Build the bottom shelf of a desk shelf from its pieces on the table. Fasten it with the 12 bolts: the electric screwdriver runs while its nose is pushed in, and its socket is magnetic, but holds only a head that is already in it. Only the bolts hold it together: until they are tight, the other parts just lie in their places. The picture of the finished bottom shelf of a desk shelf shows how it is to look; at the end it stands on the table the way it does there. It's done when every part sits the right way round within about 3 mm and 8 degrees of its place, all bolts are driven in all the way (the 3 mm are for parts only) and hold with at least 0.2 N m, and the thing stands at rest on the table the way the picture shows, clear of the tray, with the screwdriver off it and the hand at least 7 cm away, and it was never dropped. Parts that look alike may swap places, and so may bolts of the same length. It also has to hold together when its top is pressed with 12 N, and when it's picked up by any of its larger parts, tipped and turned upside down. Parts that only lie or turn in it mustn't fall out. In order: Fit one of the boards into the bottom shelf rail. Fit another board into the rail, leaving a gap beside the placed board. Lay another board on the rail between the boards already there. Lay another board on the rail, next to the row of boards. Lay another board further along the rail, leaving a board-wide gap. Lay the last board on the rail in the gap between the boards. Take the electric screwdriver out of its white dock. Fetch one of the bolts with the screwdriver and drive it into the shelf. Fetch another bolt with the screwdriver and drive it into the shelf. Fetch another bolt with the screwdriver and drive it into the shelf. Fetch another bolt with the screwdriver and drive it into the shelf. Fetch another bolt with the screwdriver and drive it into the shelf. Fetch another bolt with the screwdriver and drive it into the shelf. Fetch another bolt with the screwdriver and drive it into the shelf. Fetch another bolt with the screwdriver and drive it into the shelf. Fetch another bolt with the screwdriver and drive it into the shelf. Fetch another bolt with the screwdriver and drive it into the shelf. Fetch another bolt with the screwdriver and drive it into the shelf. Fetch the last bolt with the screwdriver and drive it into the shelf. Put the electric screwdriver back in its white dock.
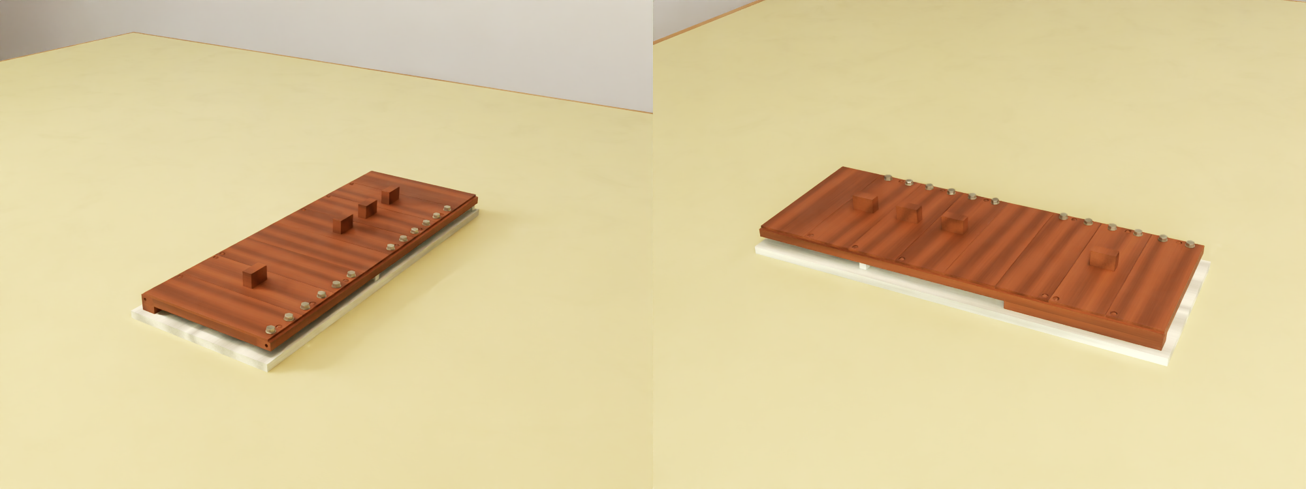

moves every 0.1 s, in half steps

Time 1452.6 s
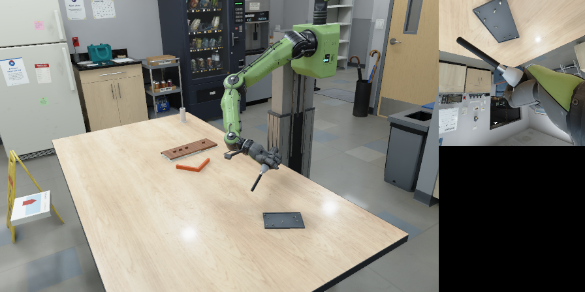C523 R547630527553466422563577509000t535564602i520538568m505537567r491534562e514583621

Ri501506490 B477500500
R508502494 B492500505
R526500485 B500500518
R547492486501496502500m501509491 B502500531
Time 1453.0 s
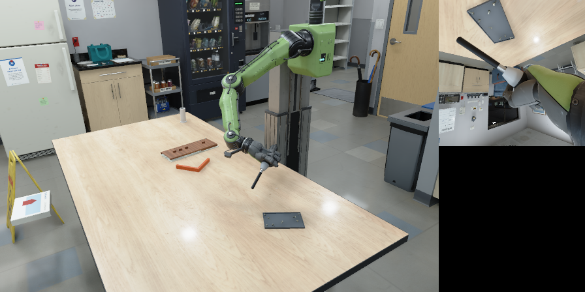C523 R549630529554466423563577510000t535564602i520538568m505537567r491533562e512583624

R553482497501496502500 B500500535
R531486507 B500500524
R489500506
R457512500500504500500
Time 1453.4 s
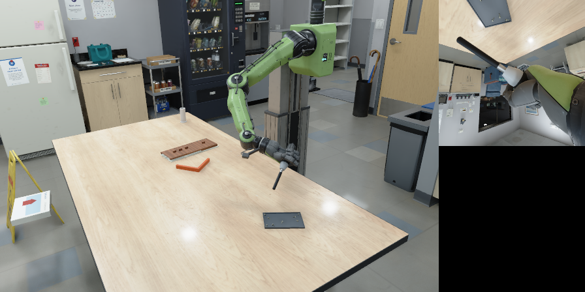C523 R567628525561466428561577516000t535564602i520538568m506537567r491533562e517582617

R453514498
R472506499m500509491
R488500501501502502500
Rr498510492
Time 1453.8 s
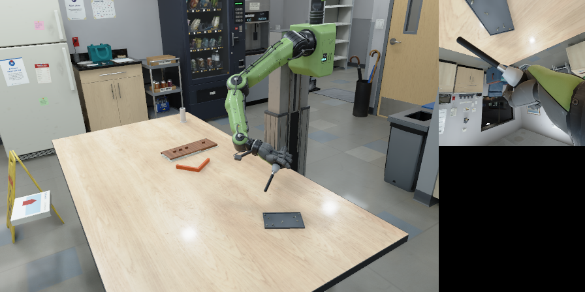C523 R559630525559466427562577514000t535564602i520538568m506537567r491533562e517583617

Rm499509491
hold
Rr499510492
hold
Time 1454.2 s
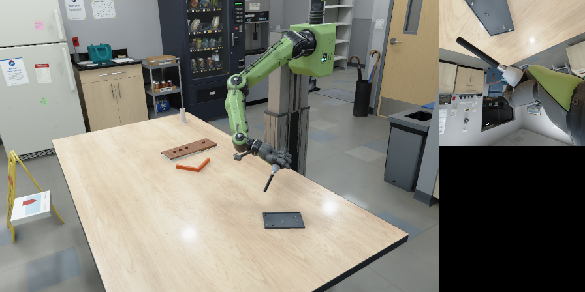C523 R559630525559466427562577514000t535564602i520538568m505537567r490533562e517583617

hold
hold
hold
R500504500
R501516502i501507490e500518500
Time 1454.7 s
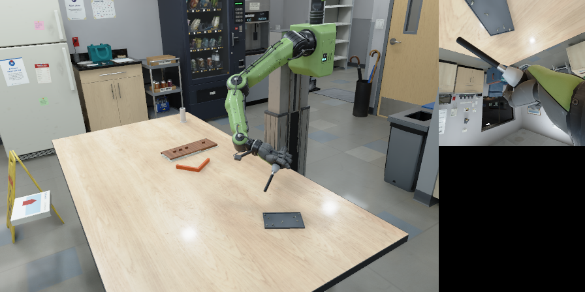C523 R559630525559466427562577514000t535564602i520538568m505537567r490533562e517583618

R501532502m500509490e499534498
R500546500r500510492e499548498
R500554497e500556497
R500562497e500564497
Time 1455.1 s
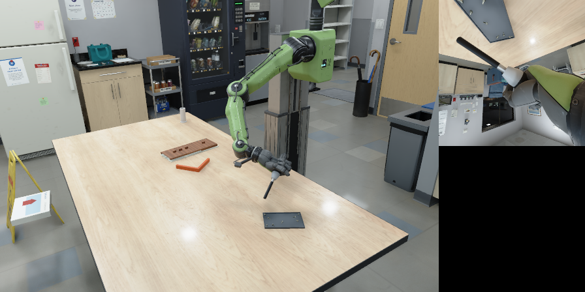C523 R559639525559466426562577514000t535564602i520538568m505537567r491534562e517592618

R502566499e499570496
R500568497m501509491e497572492
R502564496e494572489
R501558494e495566486
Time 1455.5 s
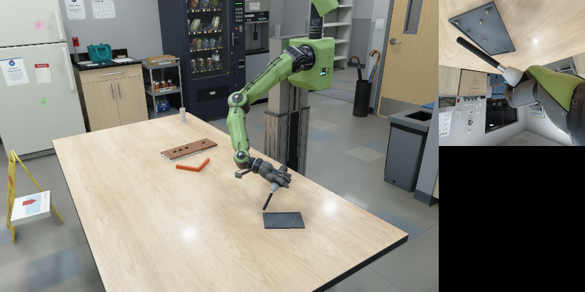C523 R559651526556466425562577511000t535564602i520538568m506537567r491534562e518604619

R499550493r499510492e492558483
R499536493e492546483
R502520493e492530483
Rm499509491
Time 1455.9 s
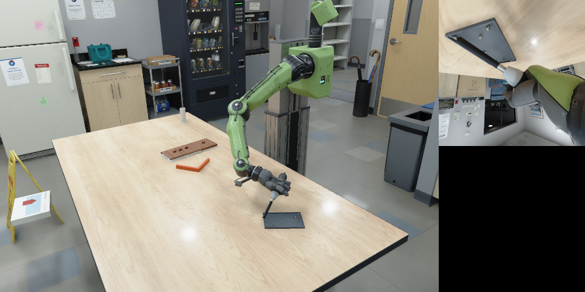C523 R559660525558466426562577513000t535564602i520538568m506537567r491534562e517613618

hold
hold
R500498503
hold
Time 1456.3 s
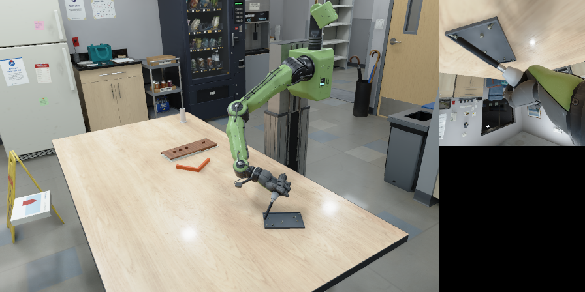C523 R559660525559466427562577514000t535564602i520538568m505537567r491534562e517613617

Rr498510492
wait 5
Rr499510492
Rm501509490
hold
Rr500510492
hold
hold
hold
Rm500509491
hold
hold
Rm499509491
hold
Rr499510493
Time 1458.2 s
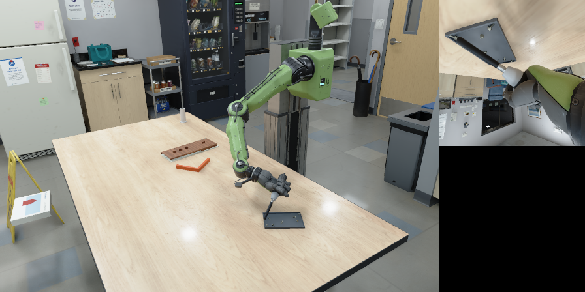C523 R559660525559466427562577514000t535564602i520538568m505537567r491534562e517613617

hold
hold
hold
hold
hold
Rr498510492
Rm500509490
hold
Rr499510492
hold
hold
hold
hold
Rm501509490
hold
Rr500510492
hold
hold
hold
Rm500509491r499510492
hold
hold
hold
Rm499509490
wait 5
Rm500509491
hold
Rr498510492
hold
hold
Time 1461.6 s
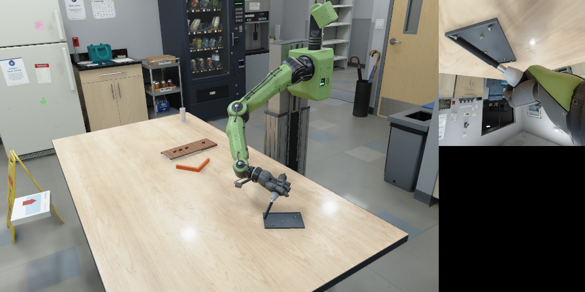C523 R559660525559466427562577514000t535564602i520538568m505537567r490534562e517613617

Rr499510492
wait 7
R505500496500502500500r500510492
R511504491500506500500
R514506492498508497500
R512506493496506495500m501509491
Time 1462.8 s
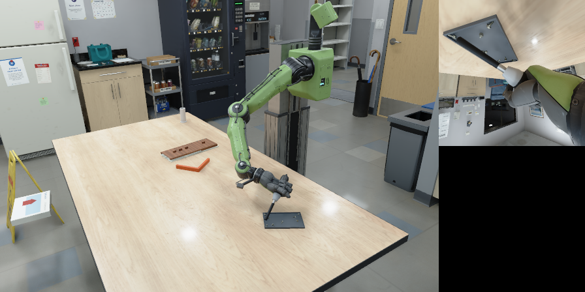C523 R561661524556464425563577511000t535564602i520538568m505537567r491534562e518615618

R509506493495506494500i502507490
R508506494495506494500
R506504495496504495500r499510492
R502504496498504497500
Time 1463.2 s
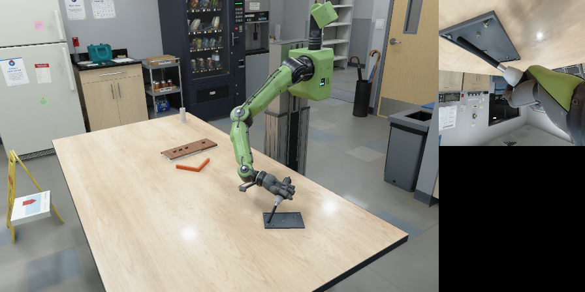C523 R562662523551460424567574506000t535564602i521538568m506537567r491534562e521620619

R498502497498504497500i501507490
R498502497498502497500m499509490
R498500497499502498500
R498500497i500507490
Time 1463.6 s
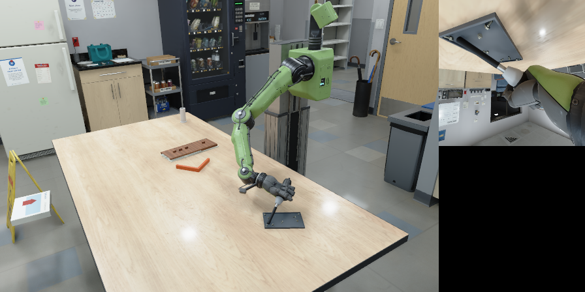C523 R562662522549456424569572503000t535564602i520538568m505537567r491534562e523622619

R498498497
R499498498502500499500
hold
R500500500500500500500
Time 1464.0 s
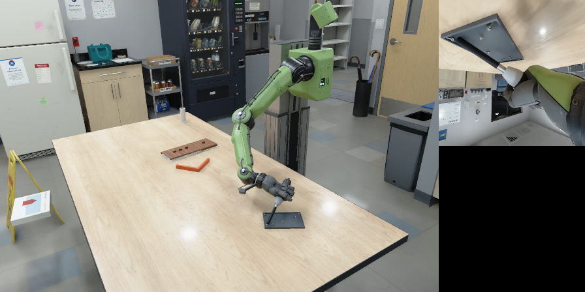C523 R561662521548456424570572503000t535564602i520538568m505537567r491534562e523623619

Rr498510492
hold
hold
R503498500r499510492
hold
